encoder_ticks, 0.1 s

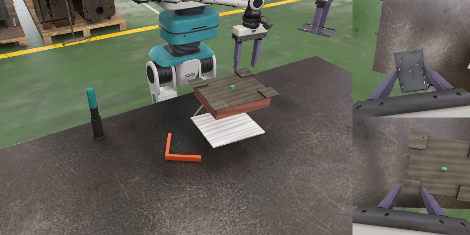R joints 104 5 -104 80 -73 80 78, 461 31 224, 0 0 -100, -9 -100 0, 70. L joints 111 84 -98 97 -86 102 37, 388 503 277, 0 0 -100, 40 -92 0, 96. Torso joints 392. Base. Camera 1351 -741 802, -72 37 -59, 46 89 0
3234,2100,864,2958,1212,2960,2932,70,3310,3008,929,3152,1065,3208,2465,96,392,0,0,2048

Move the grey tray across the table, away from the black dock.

3239,2101,867,2958,1215,2964,2931,70,3314,3008,932,3153,1066,3214,2467,86,393,0,0,2048
